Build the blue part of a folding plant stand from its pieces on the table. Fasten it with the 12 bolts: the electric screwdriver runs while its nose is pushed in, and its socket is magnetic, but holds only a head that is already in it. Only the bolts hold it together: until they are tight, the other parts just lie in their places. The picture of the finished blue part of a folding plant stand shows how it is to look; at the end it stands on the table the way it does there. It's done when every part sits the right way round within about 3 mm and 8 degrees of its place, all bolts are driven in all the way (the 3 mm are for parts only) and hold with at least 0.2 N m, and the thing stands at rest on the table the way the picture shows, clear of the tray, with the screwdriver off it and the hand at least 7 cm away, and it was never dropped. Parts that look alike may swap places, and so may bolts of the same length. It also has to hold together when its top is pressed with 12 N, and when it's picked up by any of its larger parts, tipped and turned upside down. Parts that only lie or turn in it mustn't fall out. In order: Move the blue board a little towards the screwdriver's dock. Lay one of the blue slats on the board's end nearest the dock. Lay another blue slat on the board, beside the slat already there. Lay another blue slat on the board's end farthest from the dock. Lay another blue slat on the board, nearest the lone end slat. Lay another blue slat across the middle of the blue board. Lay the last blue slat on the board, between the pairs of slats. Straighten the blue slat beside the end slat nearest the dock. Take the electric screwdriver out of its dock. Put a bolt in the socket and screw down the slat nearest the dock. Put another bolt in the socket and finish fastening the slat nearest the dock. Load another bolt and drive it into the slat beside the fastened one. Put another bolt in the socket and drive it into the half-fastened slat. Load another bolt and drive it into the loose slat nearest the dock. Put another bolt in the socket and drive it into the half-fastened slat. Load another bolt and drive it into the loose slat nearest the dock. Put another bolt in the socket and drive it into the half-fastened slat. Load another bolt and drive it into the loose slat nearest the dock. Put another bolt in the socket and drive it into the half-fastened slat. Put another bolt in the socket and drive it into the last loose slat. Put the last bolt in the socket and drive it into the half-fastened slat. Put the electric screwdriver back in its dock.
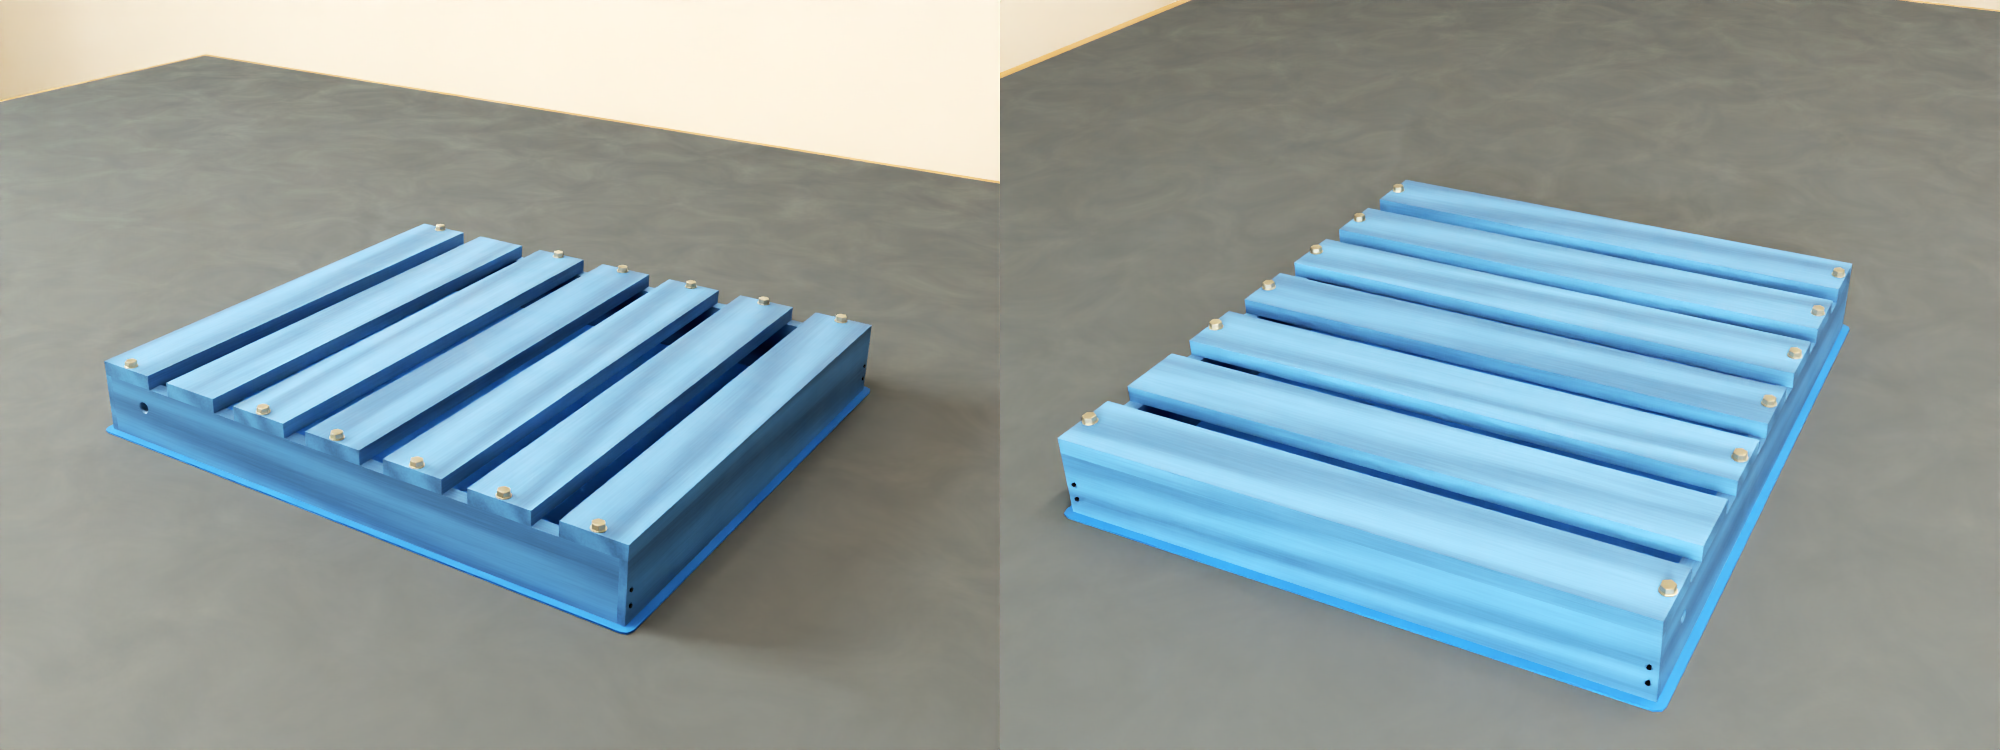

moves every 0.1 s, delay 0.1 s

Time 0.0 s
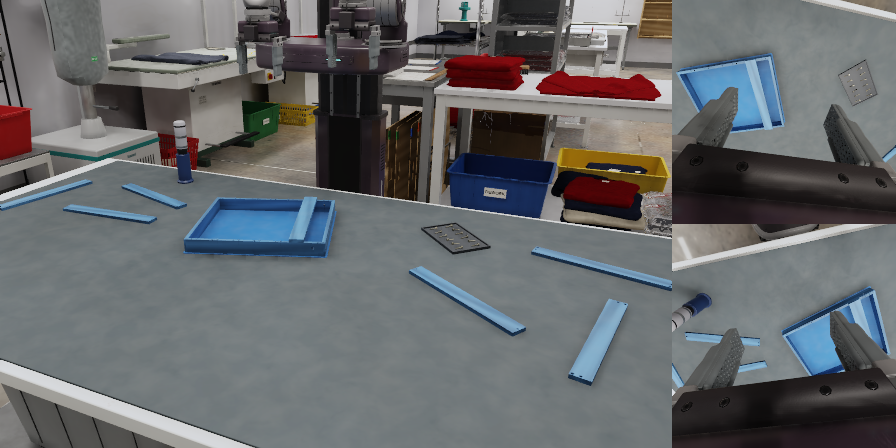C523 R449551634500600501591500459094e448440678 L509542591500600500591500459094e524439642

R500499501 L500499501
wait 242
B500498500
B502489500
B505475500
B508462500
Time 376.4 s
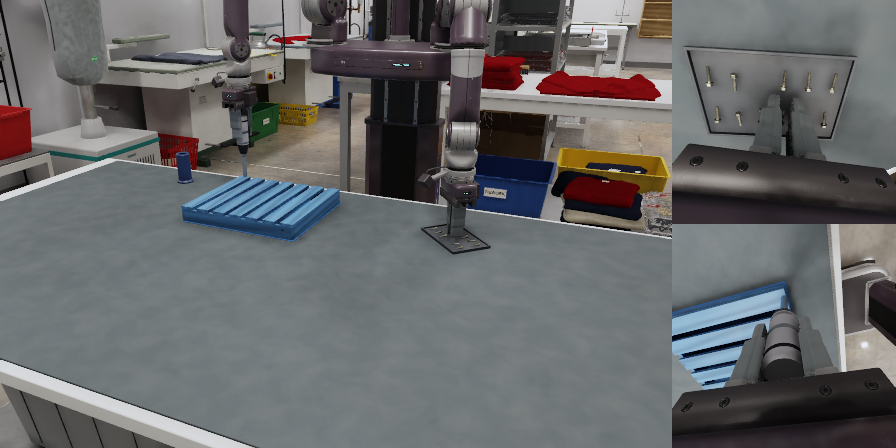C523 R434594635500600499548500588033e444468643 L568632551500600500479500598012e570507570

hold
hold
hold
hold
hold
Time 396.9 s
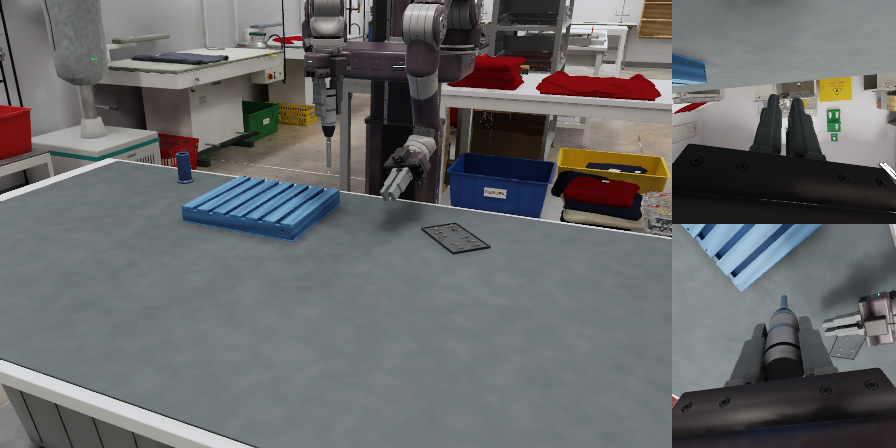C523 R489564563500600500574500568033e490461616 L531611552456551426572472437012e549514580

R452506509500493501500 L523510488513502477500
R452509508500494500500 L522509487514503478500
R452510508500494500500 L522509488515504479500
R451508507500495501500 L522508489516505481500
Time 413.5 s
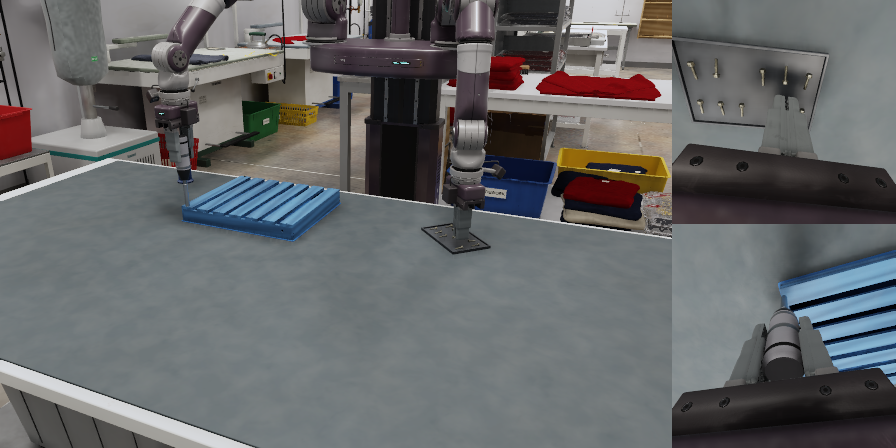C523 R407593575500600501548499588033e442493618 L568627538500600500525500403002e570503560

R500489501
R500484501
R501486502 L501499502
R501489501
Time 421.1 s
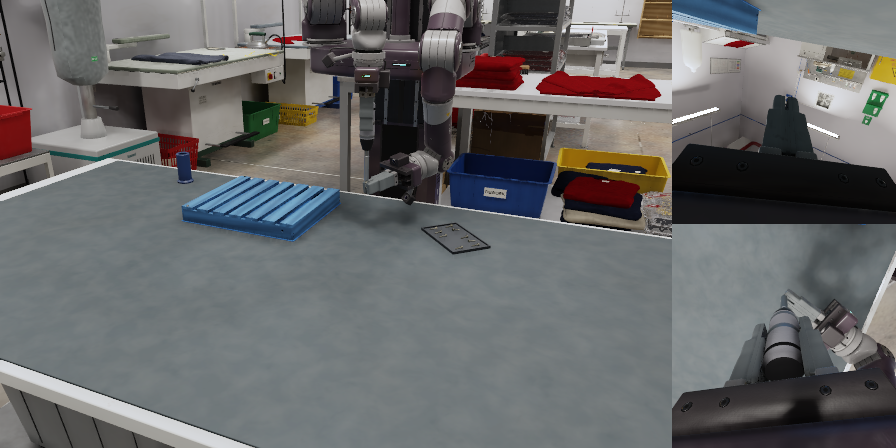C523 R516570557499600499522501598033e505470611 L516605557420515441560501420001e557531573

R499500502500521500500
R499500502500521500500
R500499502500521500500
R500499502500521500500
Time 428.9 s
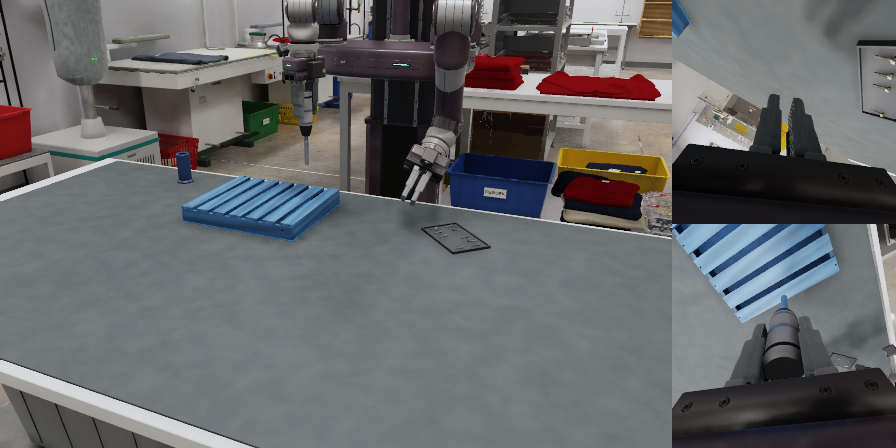C523 R478569586500600499565500576033e482454627 L542613553458566438590537479012e561509567

R470509542501495500500 L519505496516479501500
R470509542501494501500 L519505496515478501500
R470509541501494501500 L518505497515477502500
R471509541500495501500 L517504497514477503500
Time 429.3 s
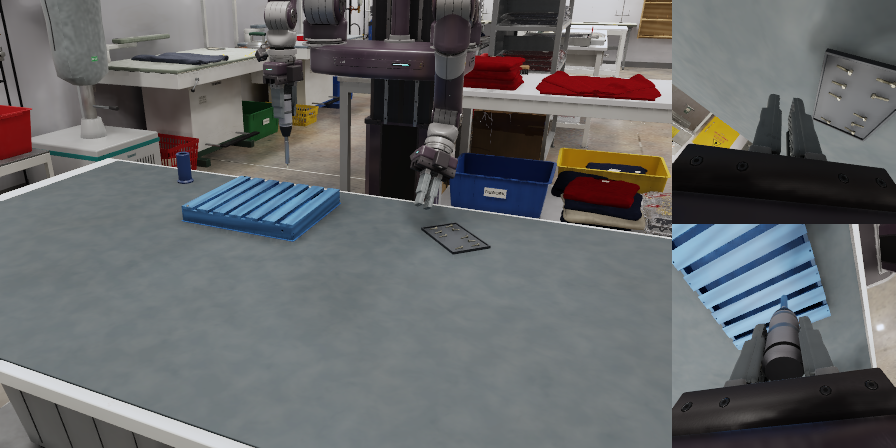C523 R464573604500600500558500581033e473453634 L551616552475580445590540518012e561502566

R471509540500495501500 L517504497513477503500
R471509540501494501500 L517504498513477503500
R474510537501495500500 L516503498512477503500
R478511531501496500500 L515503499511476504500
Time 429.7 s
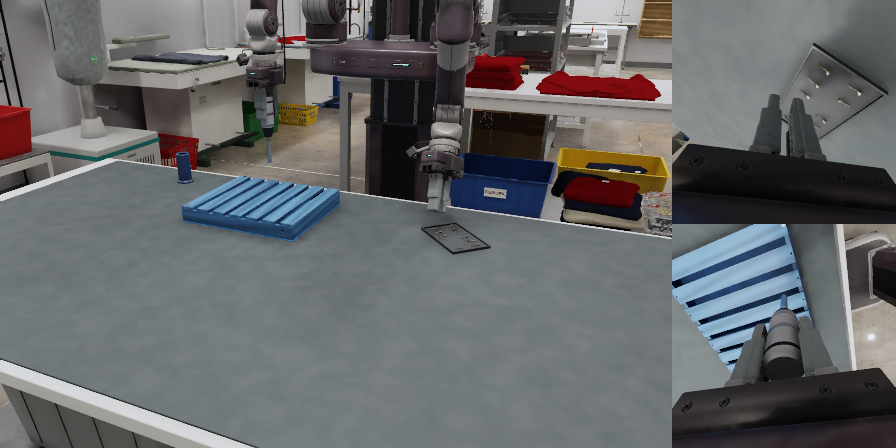C523 R451578622500600500551500586033e462455640 L558618550488589456574537556012e563498566

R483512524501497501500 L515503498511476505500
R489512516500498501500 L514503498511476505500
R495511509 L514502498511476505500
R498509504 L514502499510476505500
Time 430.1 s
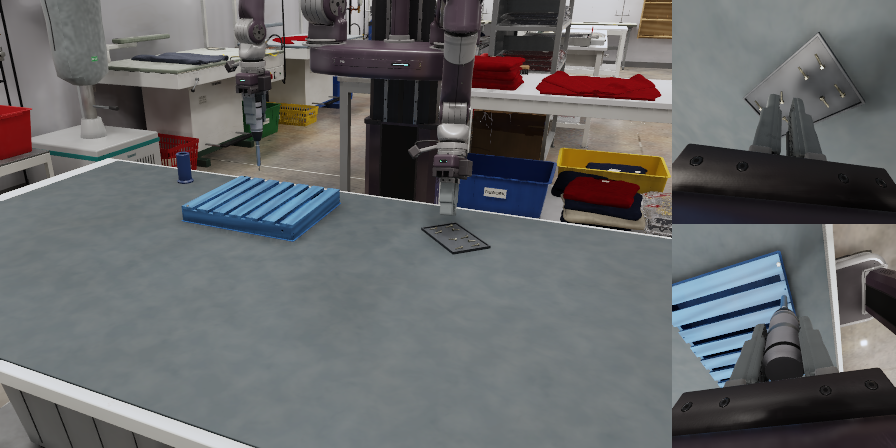C523 R444584631500600500548500588033e455459642 L564620549495595469545530584012e567495564

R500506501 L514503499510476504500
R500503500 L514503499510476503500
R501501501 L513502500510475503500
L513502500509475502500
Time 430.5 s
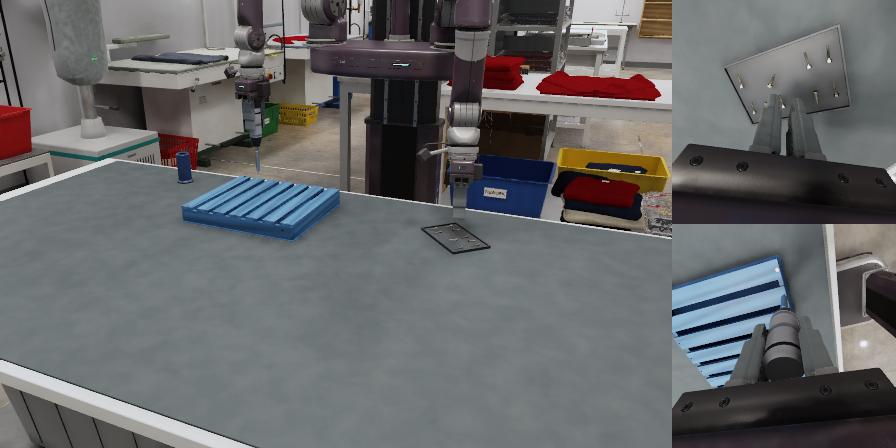C523 R444587631500600500548500588033e454461641 L570621549498599483509517598012e572495563

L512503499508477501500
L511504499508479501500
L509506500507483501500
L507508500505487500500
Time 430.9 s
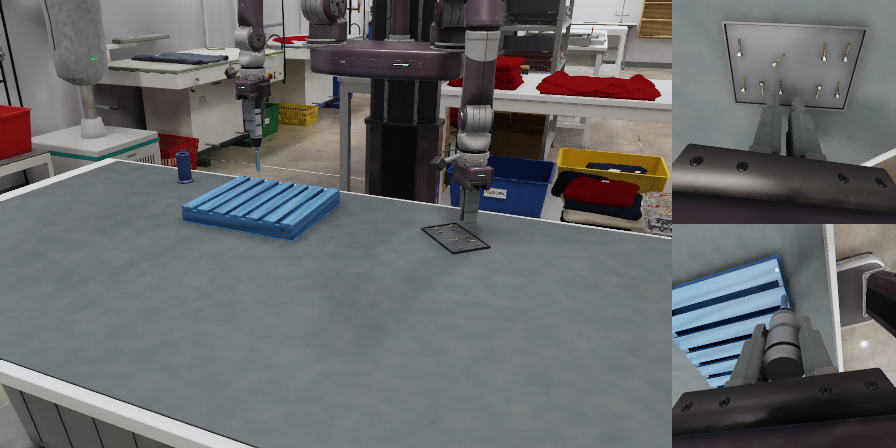C523 R444587631500600500548500588033e454462641 L575623548500600496474504596012e576498562

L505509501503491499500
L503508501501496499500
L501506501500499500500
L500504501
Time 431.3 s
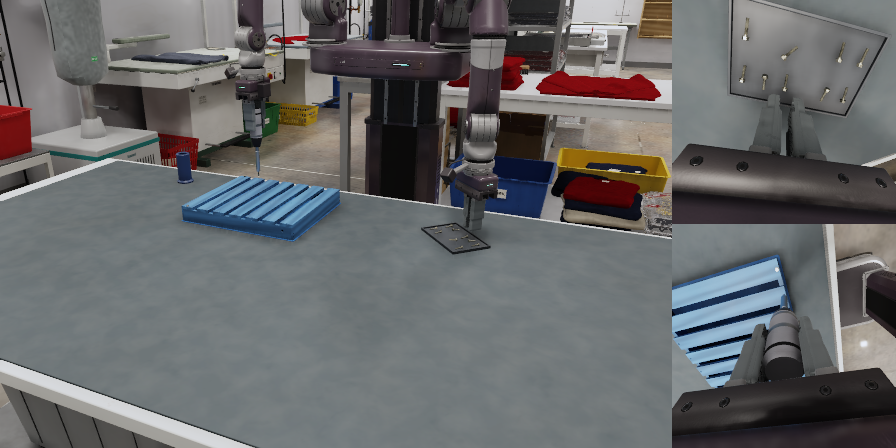C523 R444587631500600500548500588033e454462641 L577627548500600500463500593012e577502561

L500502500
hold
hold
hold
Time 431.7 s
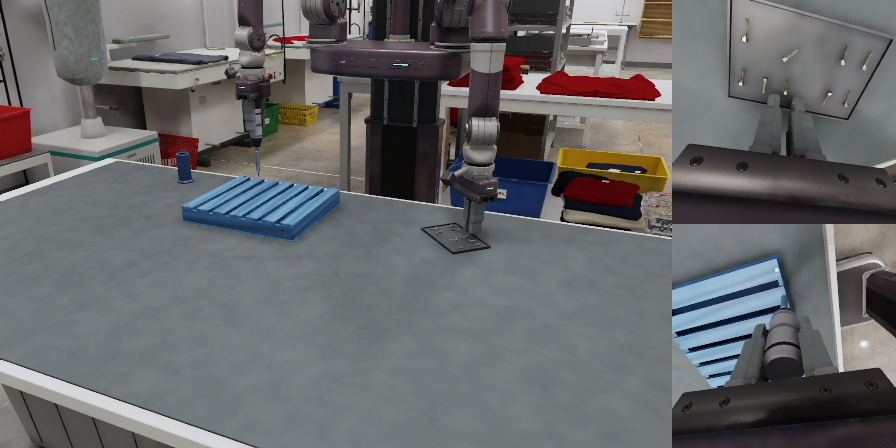C523 R444587631500600500548500588033e454462641 L577628548500600500464500593012e577502561

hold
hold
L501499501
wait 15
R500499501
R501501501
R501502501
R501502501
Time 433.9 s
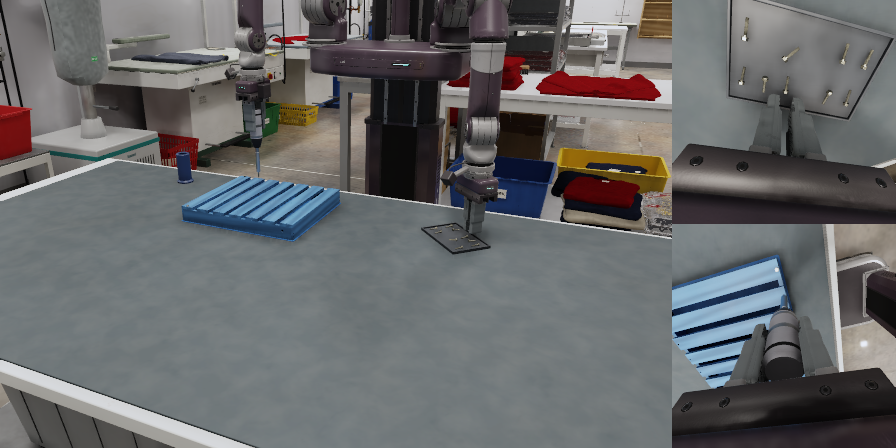C523 R444588631500600500548500588033e454462640 L577628548500600500464500593012e577502561

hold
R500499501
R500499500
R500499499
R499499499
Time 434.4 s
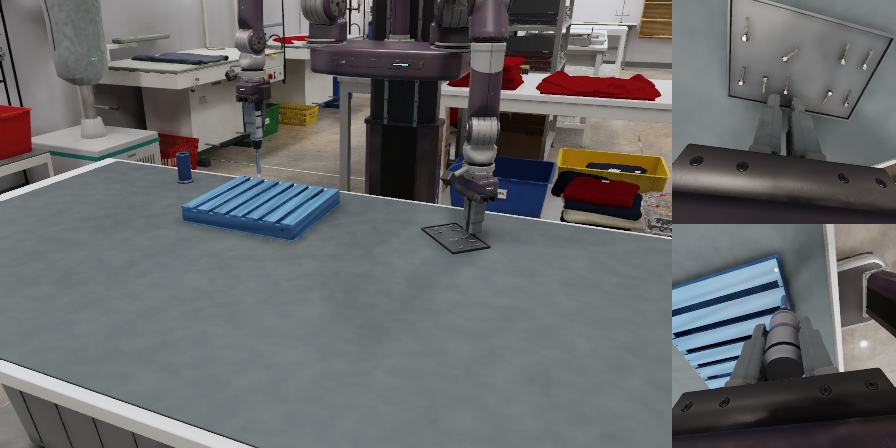C523 R444589631500600500548500588033e453463640 L577628548500600500464500593012e577502561

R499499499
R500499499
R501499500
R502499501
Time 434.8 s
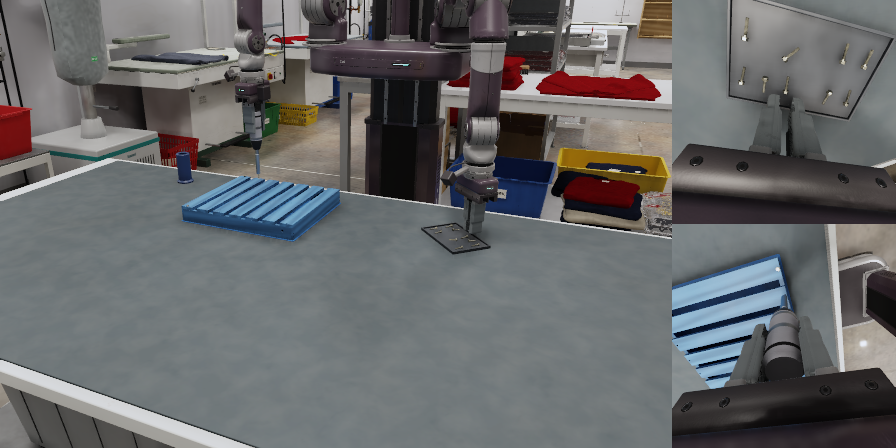C523 R444589630500600500548500588033e453463639 L577628548500600500464500593012e577502561

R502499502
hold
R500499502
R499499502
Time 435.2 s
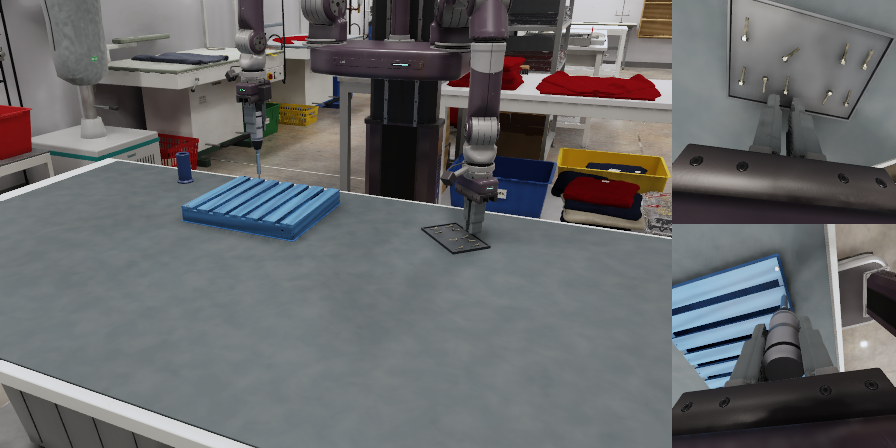C523 R445589631500600500548500588033e453463640 L577628548500600500464500593012e577502561

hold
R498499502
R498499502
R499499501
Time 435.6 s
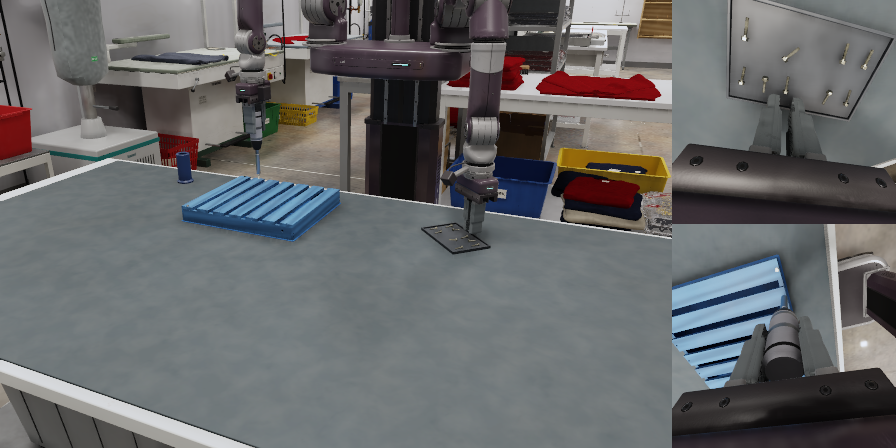C523 R444589631500600500548500588033e453463640 L577628548500600500464500593012e577502561

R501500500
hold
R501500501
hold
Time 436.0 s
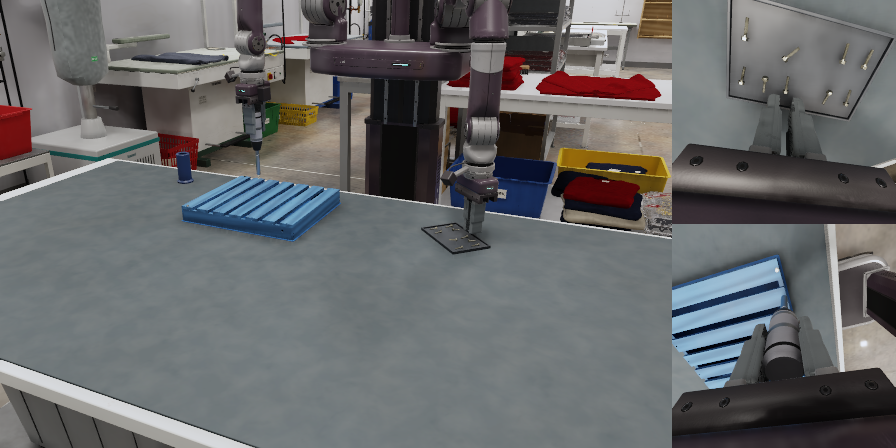C523 R444590631500600500548500588033e453464639 L577628548500600500464500593012e577502561

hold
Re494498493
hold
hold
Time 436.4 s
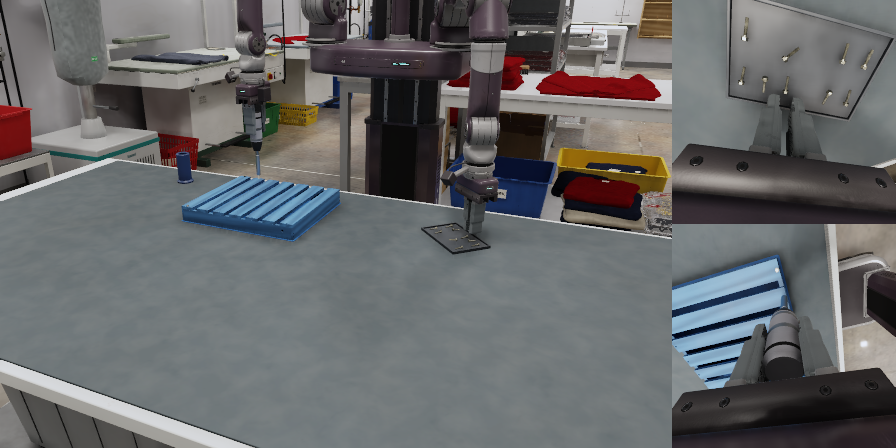C523 R444590631500600500548500588033e451463638 L577628548500600500464500593012e577502561

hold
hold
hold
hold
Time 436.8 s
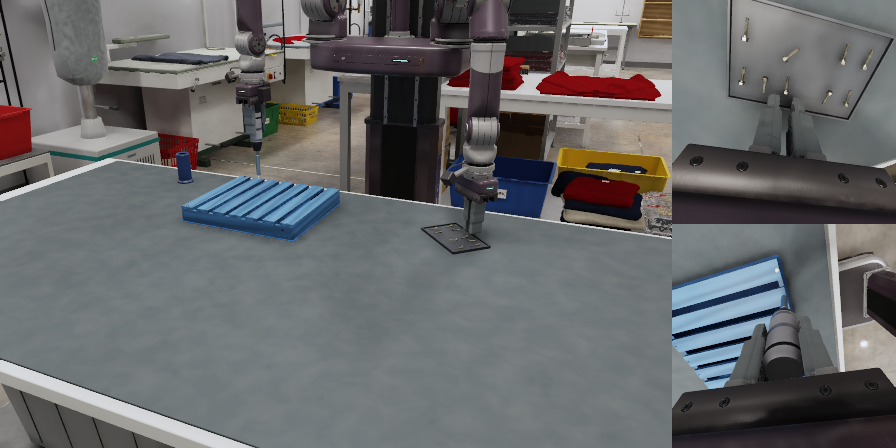C523 R444590631500600500548500588033e451464638 L577628548500600500464500593012e577502561

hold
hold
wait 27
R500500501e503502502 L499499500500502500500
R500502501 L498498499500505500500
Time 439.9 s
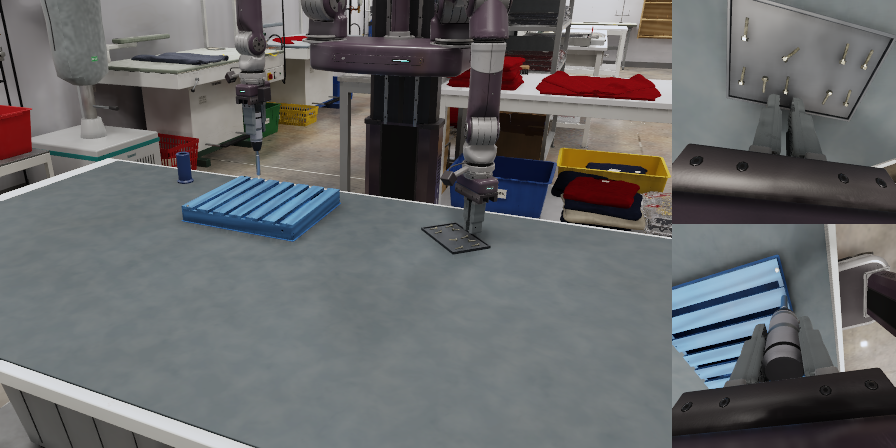C523 R444590631500600500548500588033e451464638 L577628548500600500465500594012e577502561

R500503501 L497497498500510500500
R500503501 L496497496500514500500
R500503501 L494498494500519500500
R500504501 L492498493500523500500
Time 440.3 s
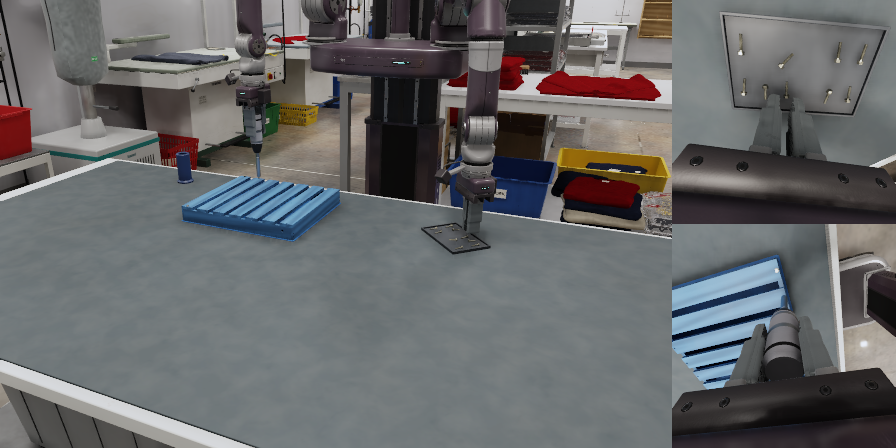C523 R444591631500600500548500588033e451465638 L575627546500600500485500599012e575502561

L492497492500524501500
L492497492500524501500
L493499493500522500500
L494500494499519500500
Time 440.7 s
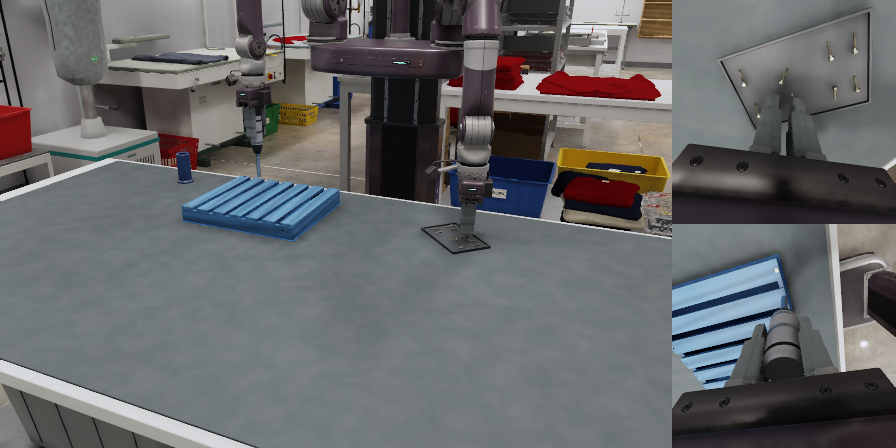C523 R444592631500600500548500588033e451466637 L572627542500600500522499598012e573503561

L495501496499514500500
L497502498500510500500
R500502501 L498501499500506500500
L499500500
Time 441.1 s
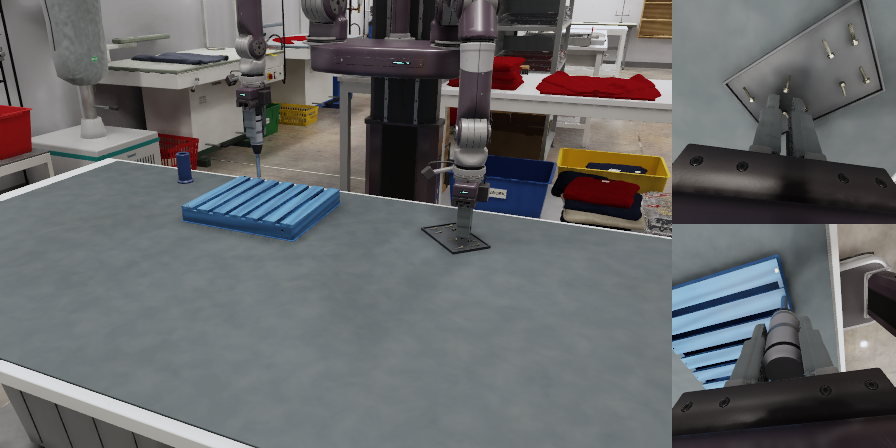C523 R444592631500600500548500588033e451466638 L570628540500600500538500593012e572504561

hold
R500502502 L500500501500500500500
hold
R500502501
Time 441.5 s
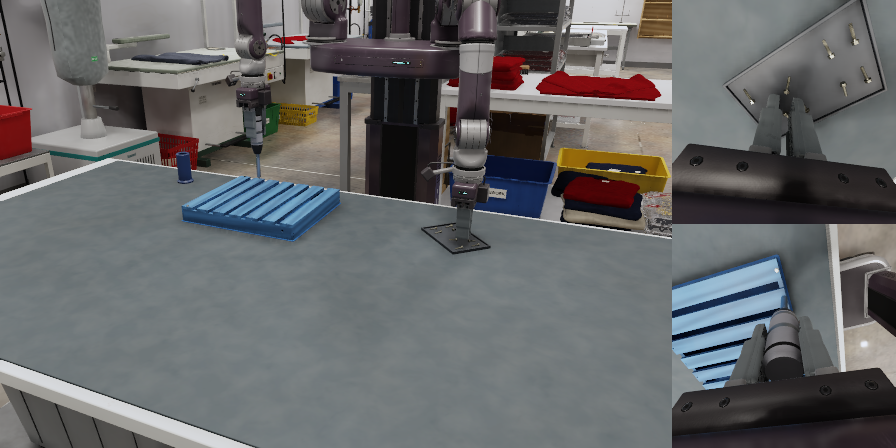C523 R444592631500600500548500588033e451466637 L570628540500600500538500592012e572504561

hold
hold
hold
hold
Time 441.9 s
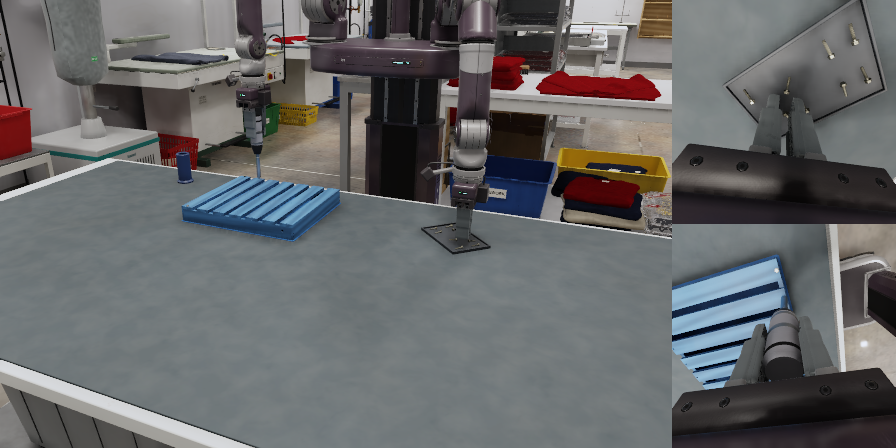C523 R444592631500600500548500588033e451466637 L570628540500600500538500592012e572504561

R500502502
hold
R500502501
R500502501
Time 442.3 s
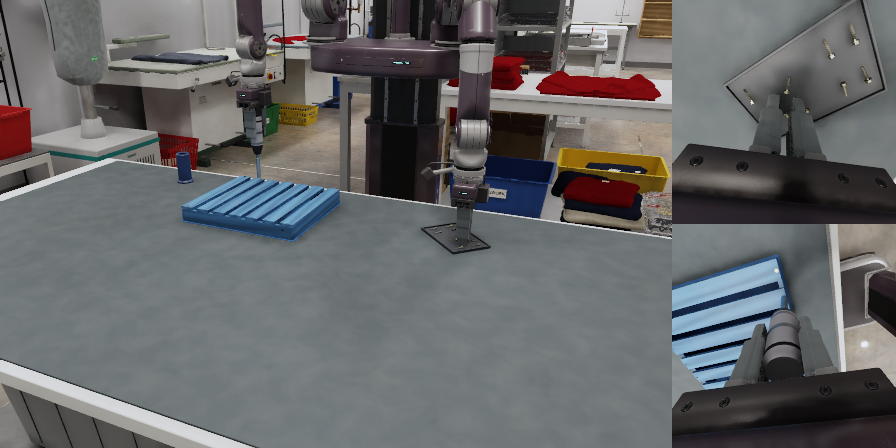C523 R444592631500600500548500588033e451466637 L570628540500600500538500592012e572504561

hold
hold
R500502501e502504502
hold
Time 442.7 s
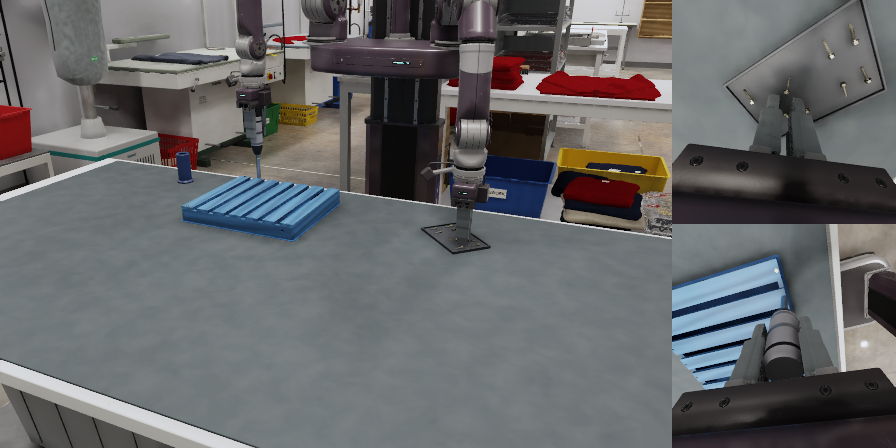C523 R444593631500600500548500588033e451466638 L570628540500600500538500592012e572504561

R500502502
hold
hold
hold
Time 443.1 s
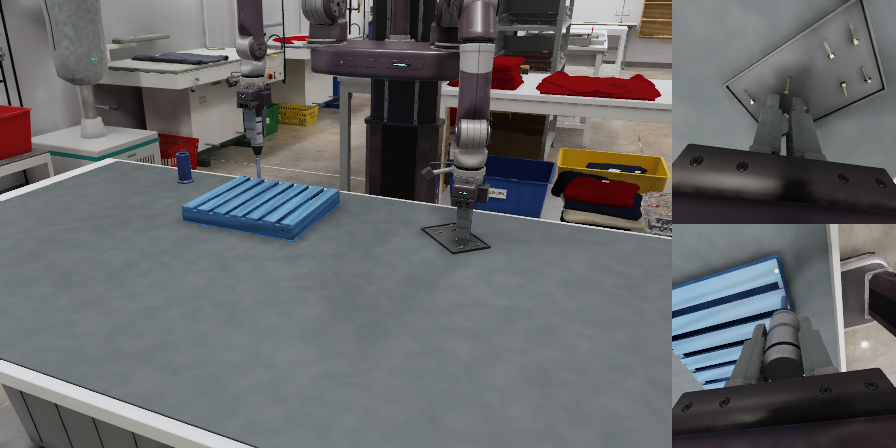C523 R444593631500600500548500588033e451466638 L570628540500600500538500592012e572504561

hold
hold
R500502501
hold
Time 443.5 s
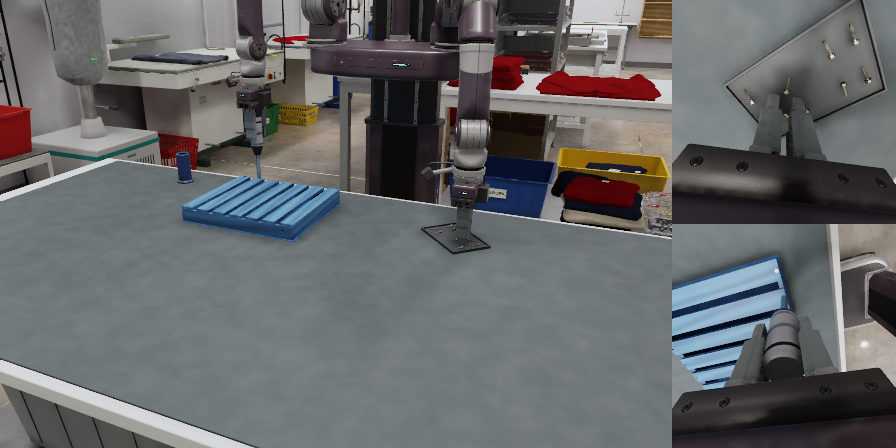C523 R444593631500600500548500588033e451467638 L570628540500600500538500592012e572504561

hold
hold
hold
hold
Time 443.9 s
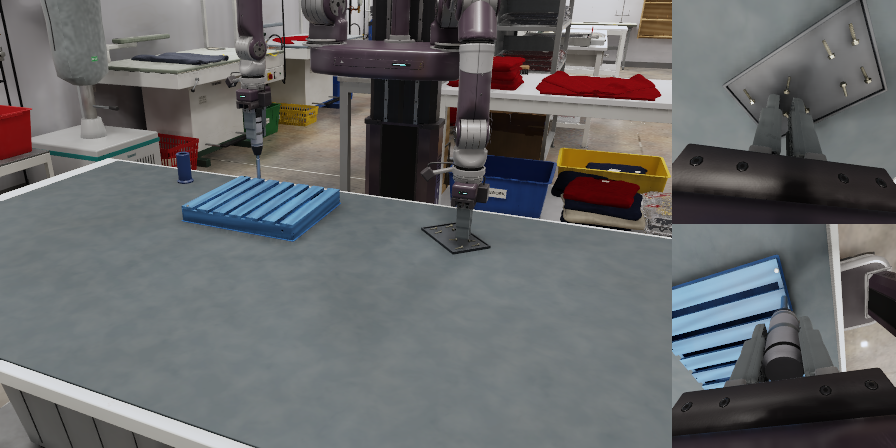C523 R444593631500600500548500588033e451467638 L570628540500600500538500592012e572504561

hold
hold
hold
hold
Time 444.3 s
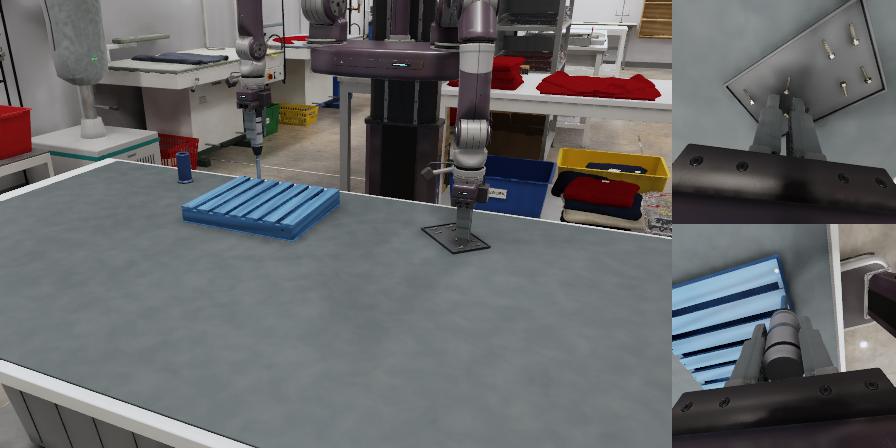C523 R444593631500600500548500588033e451467638 L570628540500600500538500592012e572504561

hold
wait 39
R500501501 L498499501
R500499501 L495500503
R500496501 L491500505500499500500
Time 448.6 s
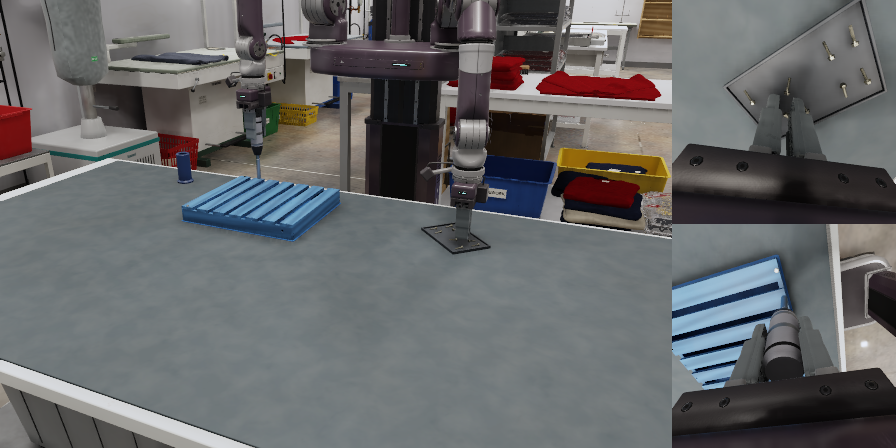C523 R444593631500600500548500588033e452466638 L569629541500600500538500592012e571504561

R500493501 L489501505
R502486499 L489502506
R505482495 L489502507500499501500
R510482488 L493503505
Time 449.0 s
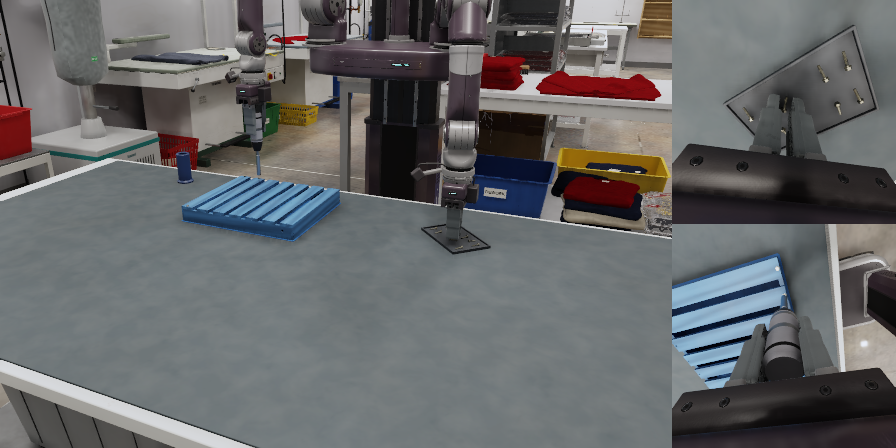C523 R445588629500600500548500588033e455462639 L564629543500600500537500593012e567505561

R516482482 L496504503
R522484473 L498504501500500500500
R527486466 L499503500
R530487462 L500502500
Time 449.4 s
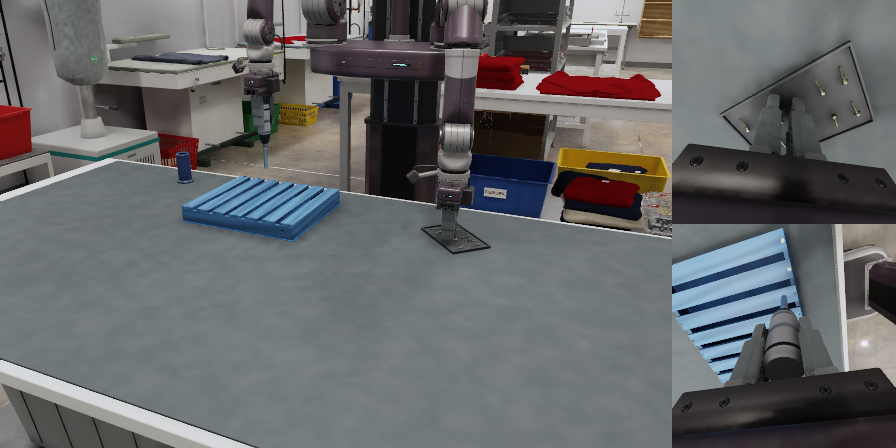C523 R454581618499600501548500588033e465457635 L563631543500600500536500593012e566507561

R532487460
R532488459
R532488459
R532488459500500499500 L500499502
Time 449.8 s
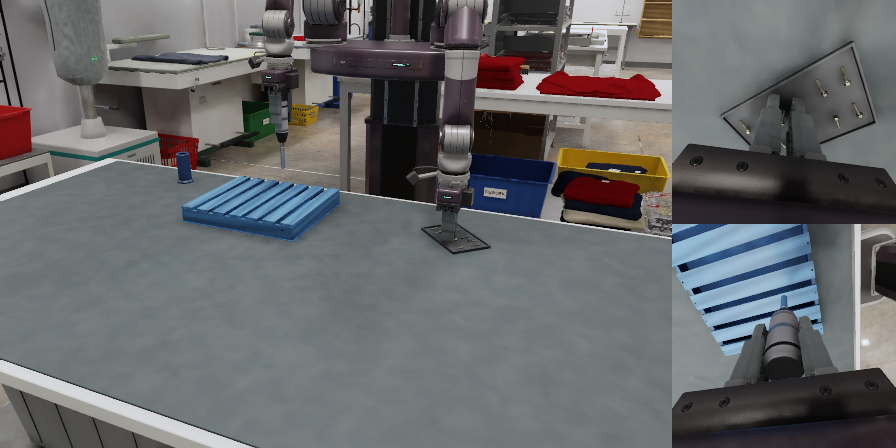C523 R468576600499600501548500588033e477456629 L563632543500600500536500593012e566507561

R532488459
R532487459
R531487459
R530487460
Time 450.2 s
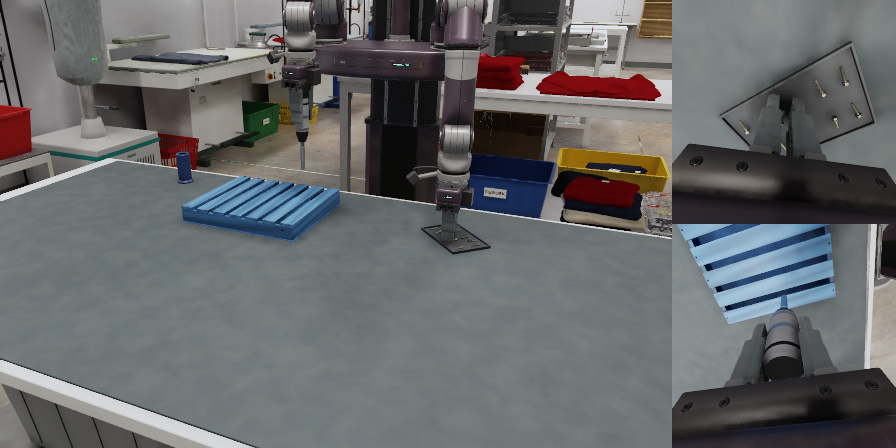C523 R480572583499600501548499588033e484457624 L563632543500600500536500593012e566507561

R530488461
R526489466
R520490474
R513492483
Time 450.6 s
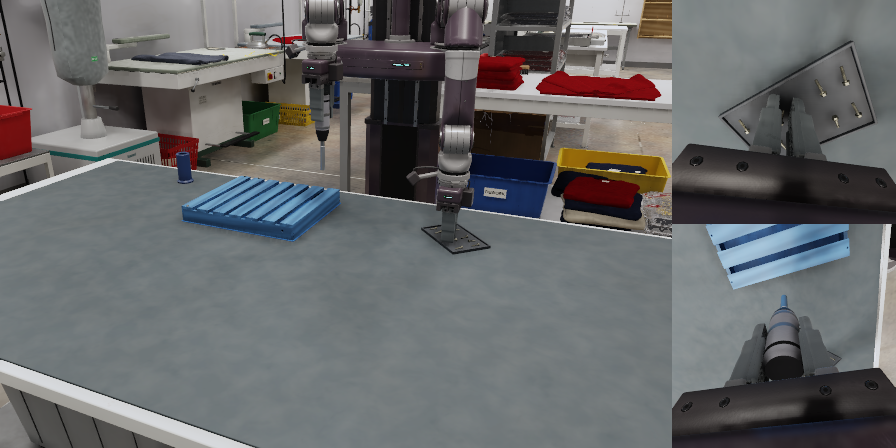C523 R493567566499600501548499588033e492462617 L563632543500600500536500593012e566507561

R508495490
R504497495
hold
hold
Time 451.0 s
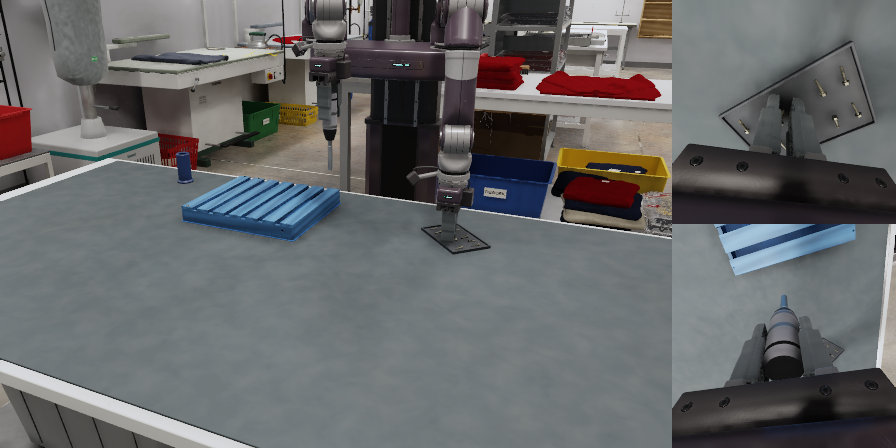C523 R495566563500600501548499588033e494463616 L563632543500600500536500593012e566507561

hold
hold
L500499501500500500488
hold
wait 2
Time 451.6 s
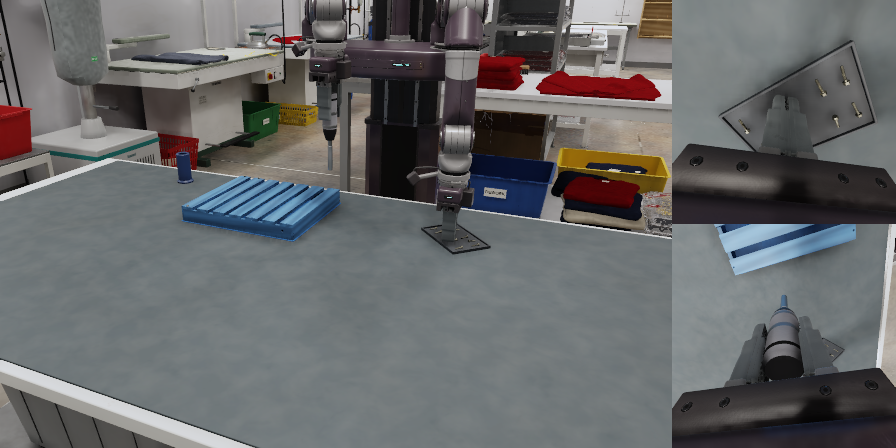C523 R495566563500600501548499588033e494463616 L563632543500600500536500593002e566507561

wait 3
L499496501
L499493501
L500489502
L500486502
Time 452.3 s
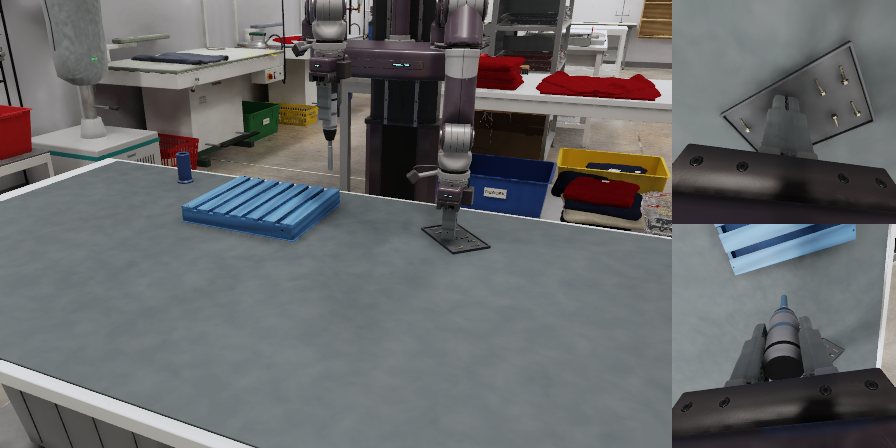C523 R495566563500600501548499588033e493463615 L563630543500600500536500593002e566504562

L500487501
L500491500
L500495501
hold
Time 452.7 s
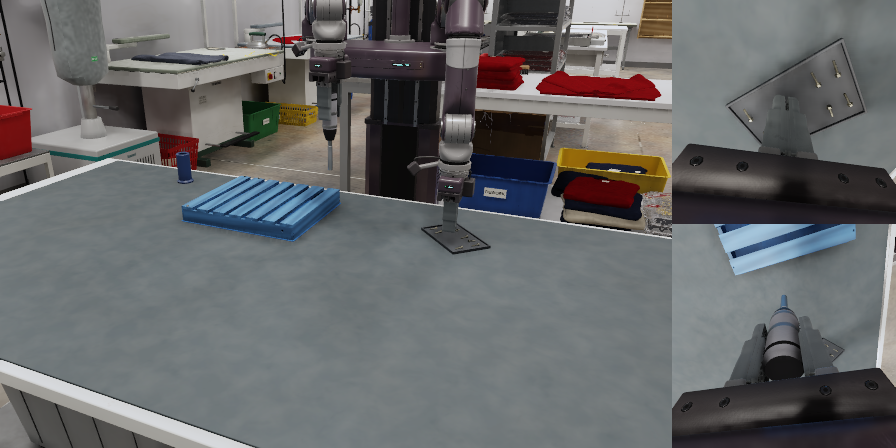C523 R495566563500600501548499588033e493463615 L563626543500600500536500593002e566501562

hold
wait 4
L498499501499502500500
L497498501497504500500
L494496502494507501500
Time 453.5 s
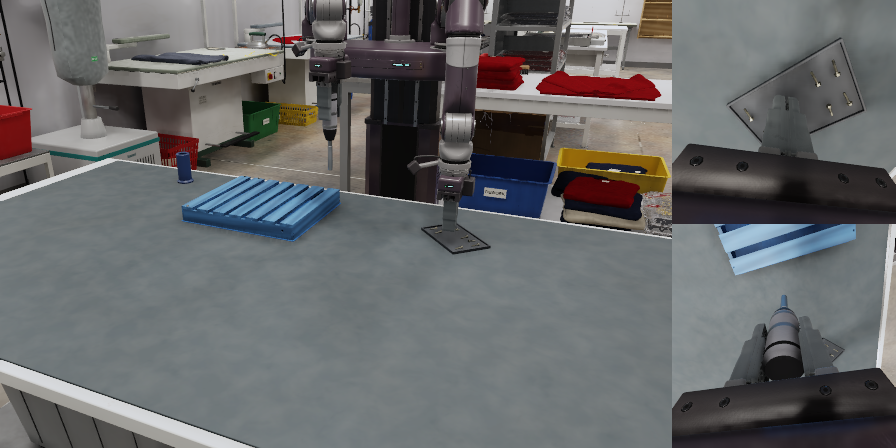C523 R495566563500600501548499588033e493463615 L562626543500600499538501592002e565500562

L491495503492510501500
L490495503490512501500e493496509
Re500501500 L488496504489514501500
L486494504488516501500
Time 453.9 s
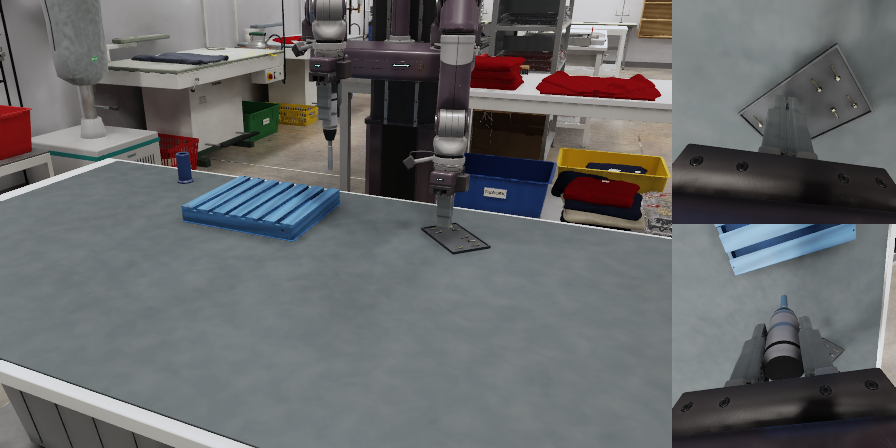C523 R495566563500600501548499588033e493464616 L559624544497599486553513584002e562498565

L484493504486518500500
L483495505484519500500
L483493505484520500500e489504510
Re500500500 L483492505483520499500
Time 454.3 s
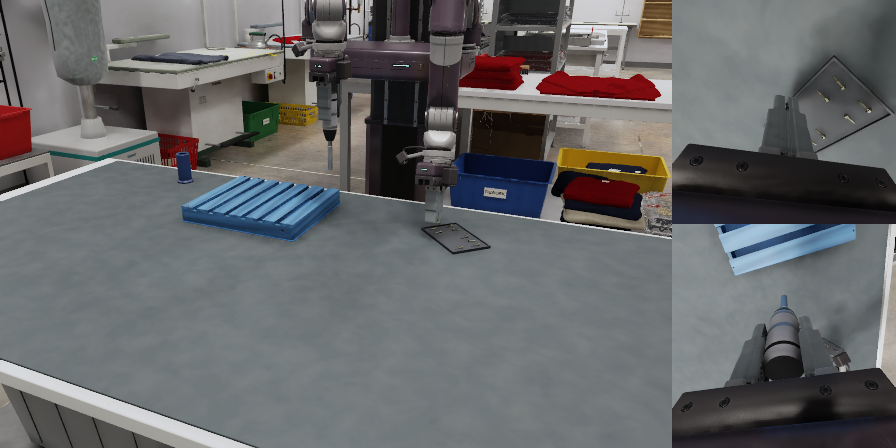C523 R495566563500600501548499588033e493464616 L551622546490594467574529561002e557498568

L482491505483519499500
L482492505483518499500
L483494506483518498500
L482492506482518498500
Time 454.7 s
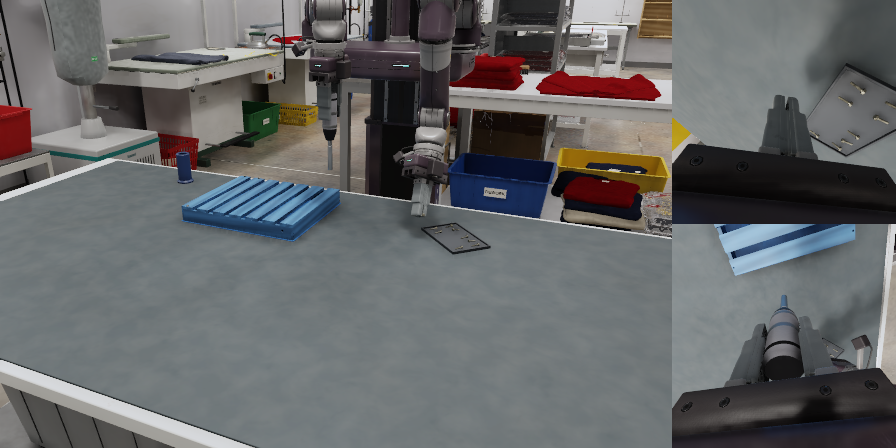C523 R495566563500600501548499588033e493463616 L543618548480583448588539528002e552502571

L482491506482517498500
R500498502500499500500 L482492506481516498500
R500497502499497500500 L482492506481516498500
R501496501499493500500 L482491506481515498500
